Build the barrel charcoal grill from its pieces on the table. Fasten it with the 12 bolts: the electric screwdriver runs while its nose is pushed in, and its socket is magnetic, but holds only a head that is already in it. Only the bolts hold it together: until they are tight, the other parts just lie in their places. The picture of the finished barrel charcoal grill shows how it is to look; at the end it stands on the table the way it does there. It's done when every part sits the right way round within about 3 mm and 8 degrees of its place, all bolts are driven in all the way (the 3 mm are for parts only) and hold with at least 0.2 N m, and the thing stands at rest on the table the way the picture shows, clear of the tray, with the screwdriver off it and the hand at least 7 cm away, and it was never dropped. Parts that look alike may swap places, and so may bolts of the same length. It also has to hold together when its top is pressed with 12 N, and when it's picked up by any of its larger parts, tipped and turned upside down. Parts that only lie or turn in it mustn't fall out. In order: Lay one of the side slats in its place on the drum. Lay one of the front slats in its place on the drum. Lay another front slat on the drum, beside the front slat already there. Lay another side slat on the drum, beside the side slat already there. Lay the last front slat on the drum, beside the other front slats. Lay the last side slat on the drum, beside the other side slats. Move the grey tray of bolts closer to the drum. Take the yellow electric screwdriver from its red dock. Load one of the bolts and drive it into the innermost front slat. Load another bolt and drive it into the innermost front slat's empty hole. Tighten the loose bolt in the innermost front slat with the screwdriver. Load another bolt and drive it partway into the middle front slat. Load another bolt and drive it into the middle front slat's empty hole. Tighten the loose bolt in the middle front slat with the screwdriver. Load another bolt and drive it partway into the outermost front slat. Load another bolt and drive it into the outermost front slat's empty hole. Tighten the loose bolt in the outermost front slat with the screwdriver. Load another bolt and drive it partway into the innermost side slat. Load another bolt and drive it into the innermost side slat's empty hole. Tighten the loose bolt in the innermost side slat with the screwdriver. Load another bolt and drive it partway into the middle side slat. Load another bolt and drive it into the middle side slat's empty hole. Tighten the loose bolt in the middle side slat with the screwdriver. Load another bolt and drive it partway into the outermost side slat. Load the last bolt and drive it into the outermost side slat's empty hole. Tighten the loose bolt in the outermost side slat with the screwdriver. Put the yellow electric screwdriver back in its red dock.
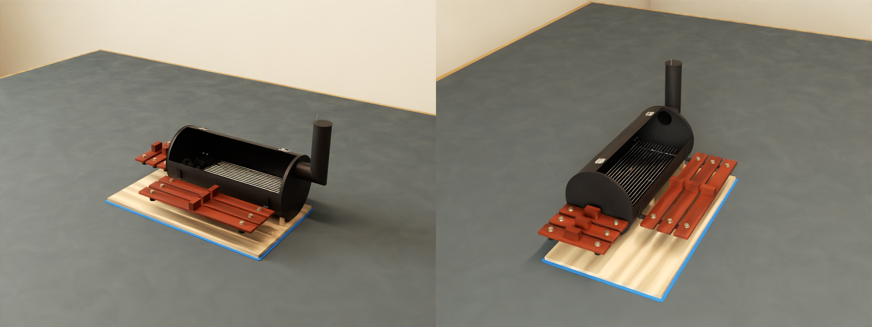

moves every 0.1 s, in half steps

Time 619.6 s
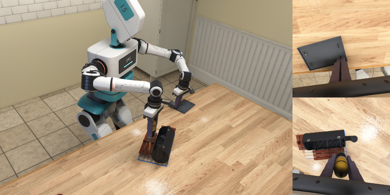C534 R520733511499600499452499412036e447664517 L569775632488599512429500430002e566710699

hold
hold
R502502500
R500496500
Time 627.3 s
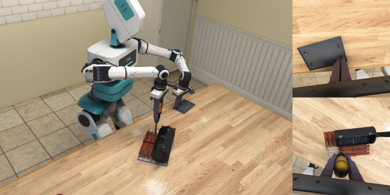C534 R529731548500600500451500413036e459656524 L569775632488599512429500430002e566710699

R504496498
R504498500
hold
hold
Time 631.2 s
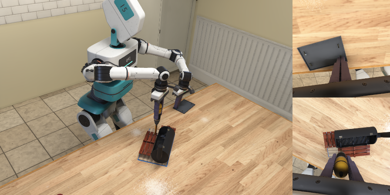C534 R530733548499600499452498413036e461656524 L569775632488599512429500430002e566710699

hold
R500508500
hold
hold
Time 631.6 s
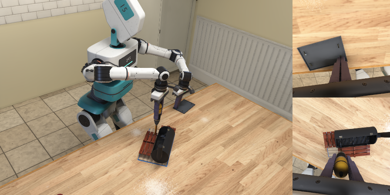C534 R530733548500600499452499413036e460657524 L569775632488599512429500430002e566710699

hold
R500508498
R502508498
hold
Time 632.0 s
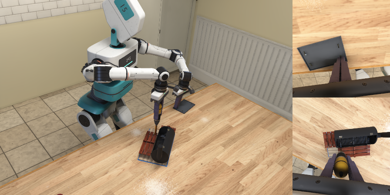C534 R530733548500600499452499413036e460657524 L569775632488599512429500430002e566710699

hold
hold
hold
hold
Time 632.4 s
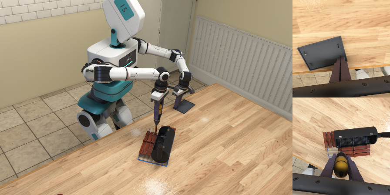C534 R530734548499600499451499413036e460657524 L569775632488599512429500430002e566710699

hold
hold
hold
R500506502
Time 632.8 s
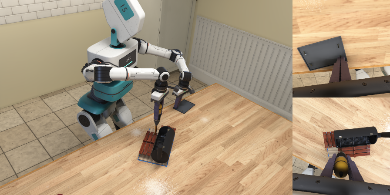C534 R530734548499600499452499413036e460657524 L569775632488599512429500430002e566710699

hold
hold
R502508500
R502502500
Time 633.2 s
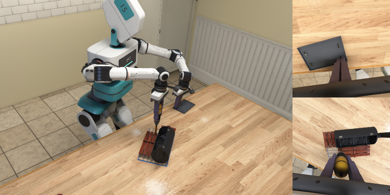C534 R530734548499600499452499412036e460657524 L569775632488599512429500430002e566710699

R502496500
R500496502
hold
hold
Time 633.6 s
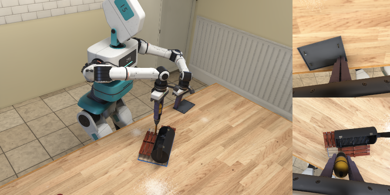C534 R530733548500600499452499413036e460657524 L569775632488599512429500430002e566710699

R502498500
hold
hold
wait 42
L500500500
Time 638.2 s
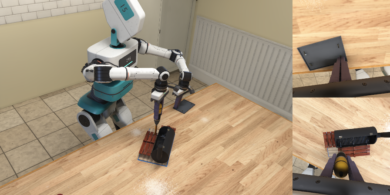C534 R530733548499600499451499413036e460657524 L569775632488599512429500430002e566710699

L502486500500502500500
L502472496500508500500
L497468490500520498500
L492474487500530498500
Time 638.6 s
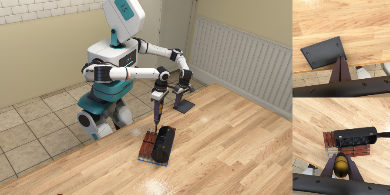C534 R530733548499600499451499413036e460657524 L569771631489599513424500435002e567707698

L490482487500534500500
L490486487500536500500
L490488485498536498500
L490488483496534498500
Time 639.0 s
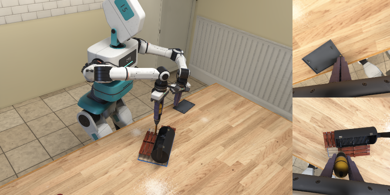C534 R530733548499600499452499413036e460657524 L567767628494599514409501458002e568705694

L490486483496534498500
R500494502 L490486483494536499500
R500478502 L490486483492534499500
R498456502 L488484481490534499500
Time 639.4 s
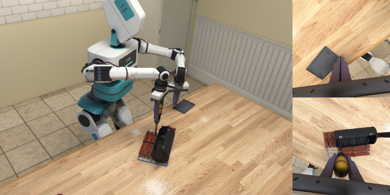C534 R530733548499600499452499413036e460656524 L565765624498599512402501481002e568704692

R498428500 L487484479488534499500
R500412502 L487484477486532500500
R506406519e505460528 L487484477484530502500
R511414541 L487484475482530502500
